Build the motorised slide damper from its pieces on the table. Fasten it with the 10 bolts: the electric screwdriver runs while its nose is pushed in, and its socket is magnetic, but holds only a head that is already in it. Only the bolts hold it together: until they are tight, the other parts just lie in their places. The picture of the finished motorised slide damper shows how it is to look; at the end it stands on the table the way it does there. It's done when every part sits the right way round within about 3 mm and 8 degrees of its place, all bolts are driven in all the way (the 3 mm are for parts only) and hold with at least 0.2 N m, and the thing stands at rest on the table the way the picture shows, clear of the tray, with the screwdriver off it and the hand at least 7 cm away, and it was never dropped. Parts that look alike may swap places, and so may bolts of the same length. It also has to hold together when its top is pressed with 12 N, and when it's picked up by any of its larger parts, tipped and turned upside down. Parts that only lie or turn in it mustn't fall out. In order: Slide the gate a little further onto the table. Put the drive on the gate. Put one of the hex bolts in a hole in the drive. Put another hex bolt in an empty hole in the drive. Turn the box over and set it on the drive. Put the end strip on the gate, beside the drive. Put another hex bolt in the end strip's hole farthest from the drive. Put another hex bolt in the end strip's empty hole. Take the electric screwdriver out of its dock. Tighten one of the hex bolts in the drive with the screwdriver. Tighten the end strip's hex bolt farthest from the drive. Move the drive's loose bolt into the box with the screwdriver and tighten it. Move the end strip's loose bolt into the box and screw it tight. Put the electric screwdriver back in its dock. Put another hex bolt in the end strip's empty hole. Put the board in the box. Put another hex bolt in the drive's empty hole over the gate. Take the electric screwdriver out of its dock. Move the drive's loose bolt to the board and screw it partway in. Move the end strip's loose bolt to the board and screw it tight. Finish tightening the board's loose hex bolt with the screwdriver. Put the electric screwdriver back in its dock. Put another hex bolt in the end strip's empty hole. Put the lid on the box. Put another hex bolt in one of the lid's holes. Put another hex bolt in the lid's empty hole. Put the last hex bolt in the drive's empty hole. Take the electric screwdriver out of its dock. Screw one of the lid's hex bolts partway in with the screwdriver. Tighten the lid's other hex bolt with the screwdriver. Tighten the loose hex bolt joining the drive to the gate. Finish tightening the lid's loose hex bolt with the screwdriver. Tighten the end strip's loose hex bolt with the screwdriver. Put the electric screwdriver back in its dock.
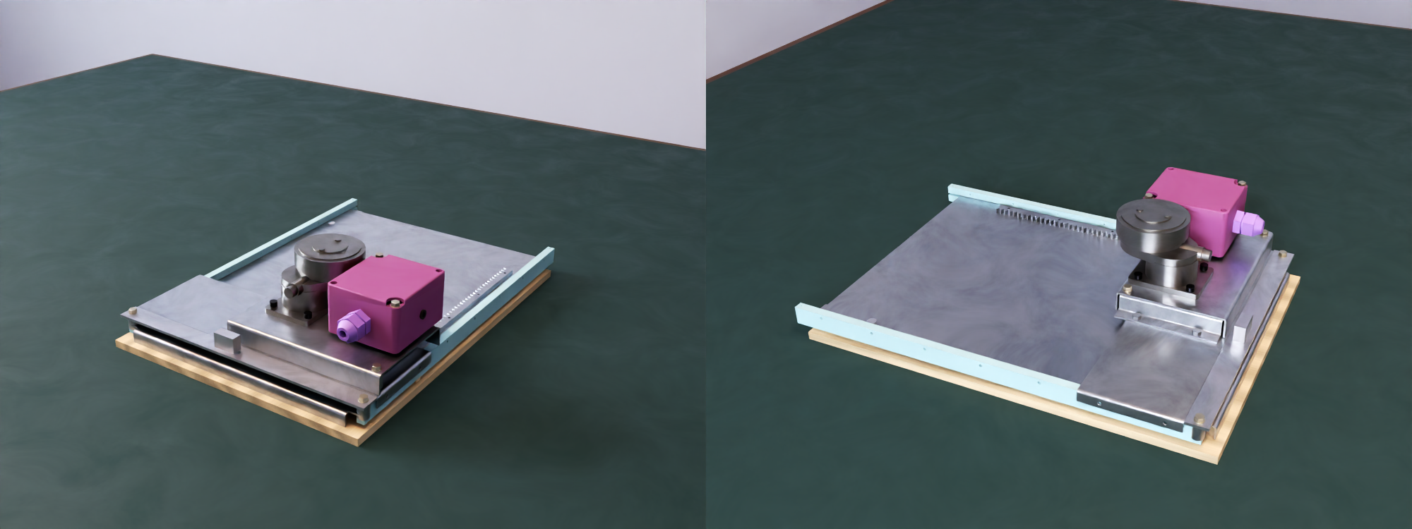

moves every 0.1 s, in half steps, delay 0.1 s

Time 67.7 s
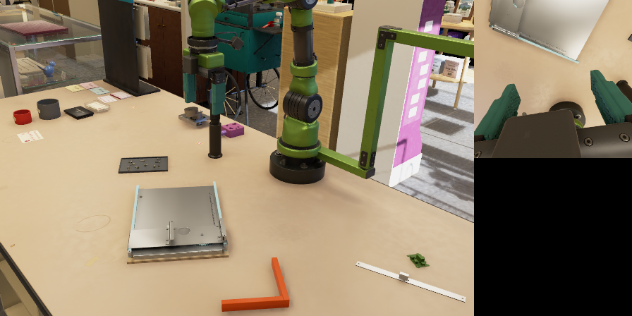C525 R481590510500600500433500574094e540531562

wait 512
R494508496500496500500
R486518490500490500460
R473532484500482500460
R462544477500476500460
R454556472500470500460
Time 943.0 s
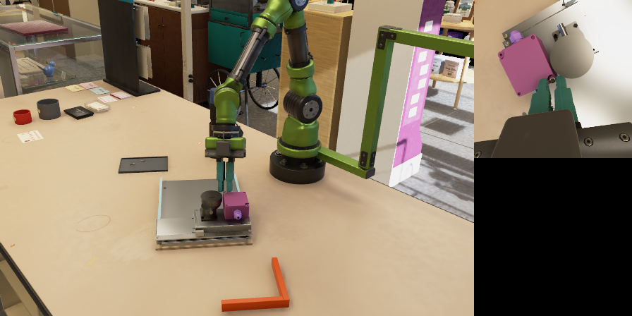C525 R495642502501593463401506513010e533532560

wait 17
R500492500
R500480500
R499462503501498502500
R500442506502496506540
R497442533506488513500
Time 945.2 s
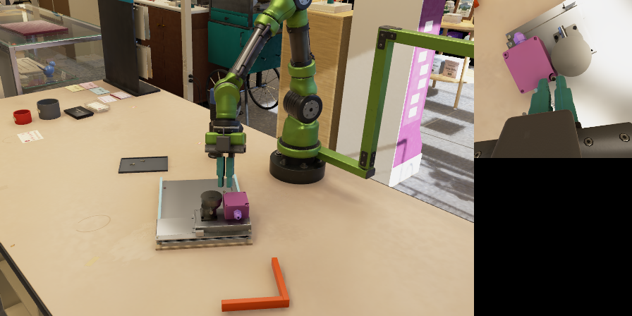C525 R495637502500593463401505513010e537531562

R486460569515476524500
R477480593519468531500
R472490601523462534500
R463496602526462533500
R455498601528462532500
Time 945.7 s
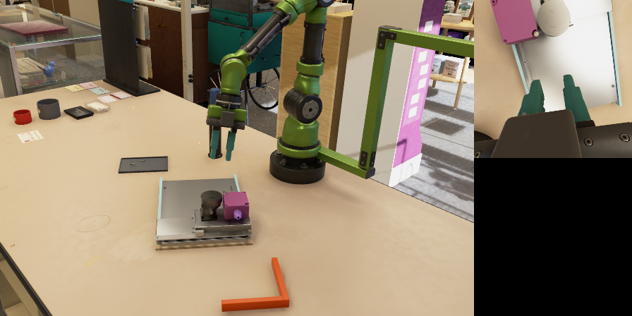C525 R490627520485595473402481488035e554530570

R445498598530462532500
R437500594531462529500
R431500588533464529500
R430502584535466526500
R424504579536466524500
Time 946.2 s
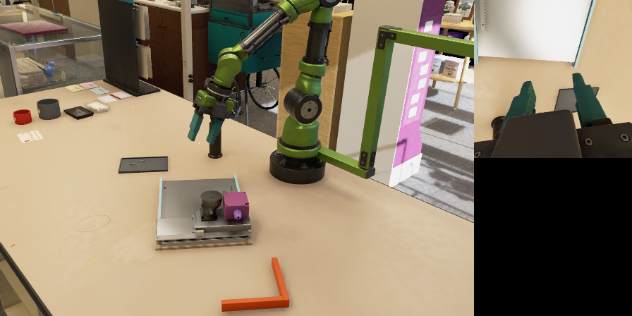C525 R474627546464593490422464449050e556530572

R416504574536466524500
R412504569535468522500
R410506565537470521500
R414508557534474518500
R422508549531478515500
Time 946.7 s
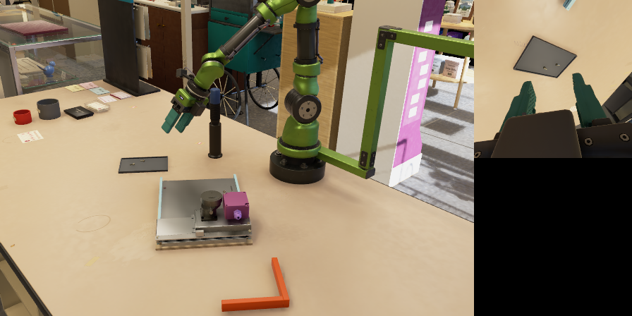C525 R451628566446584506450473418050e542530569

R428508542528482514500
R448510527520486510500e451512464
R470514512512492504500e464512451
R479516507509494501500e468518433
R476510510508494504500
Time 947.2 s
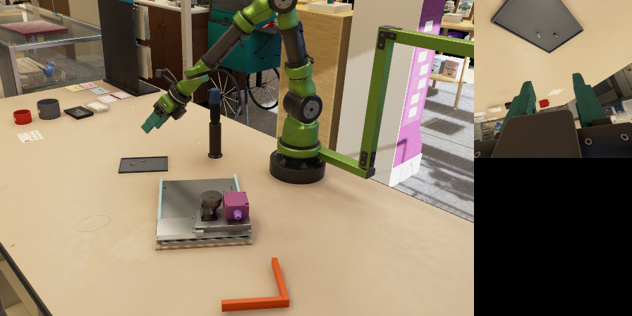C525 R435631575436576514465488407050e527533561

R474504509508494506500
R474506511510494505500
R477508512510494505500e472526455
R480532509510494505500
R486566507512494504500
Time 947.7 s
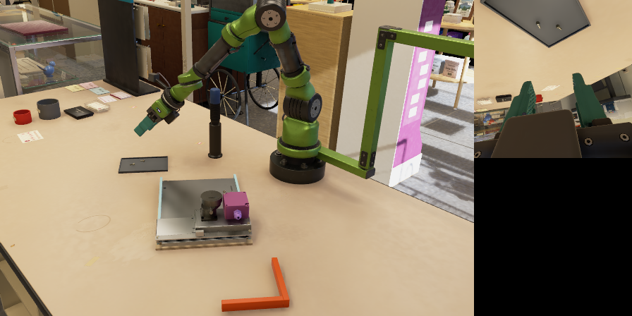C525 R429633577433572516471494404050e520540543

R492570507510496503500
R496552506505498502500
R499530503
R500512500
hold
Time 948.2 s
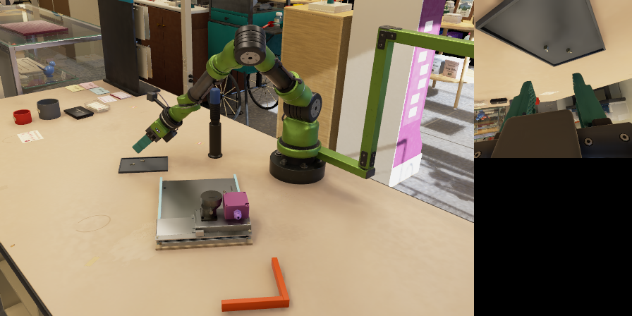C525 R426648578430569519475500403050e508557526

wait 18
R500500500500500500463
R500508500
R503518501
R503524501500498500500
R501526502
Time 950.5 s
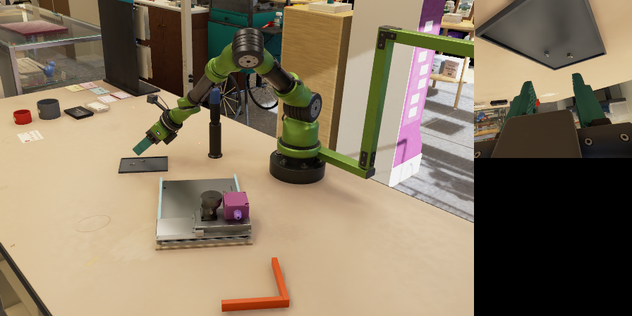C525 R426650579430569519474500403042e506559525

R501526502500498500500
R500526500
R500522500
R498514501
R498510501
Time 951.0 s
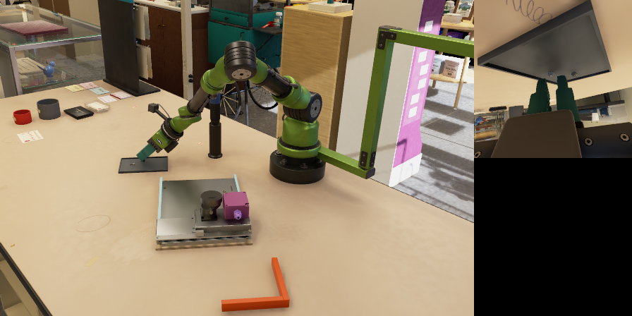C525 R426657579430569518476500403013e502566522

R500510500
R500508500
R500502500500500500487
hold
hold
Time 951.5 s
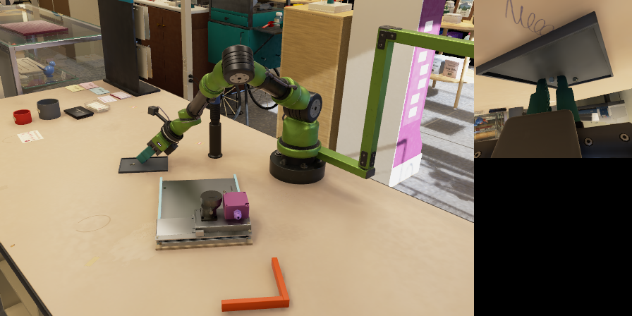C525 R426658579430569517476500403013e501567522

hold
hold
hold
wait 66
R500498500
R500488500
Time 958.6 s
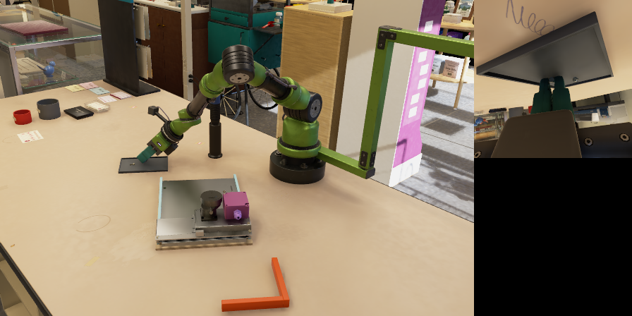C525 R426658579430569518476500403006e501567522

R500468500496504501500
R503444497488512502500
R506422494482520502500
R512408492476524504500
R519404489474528505500
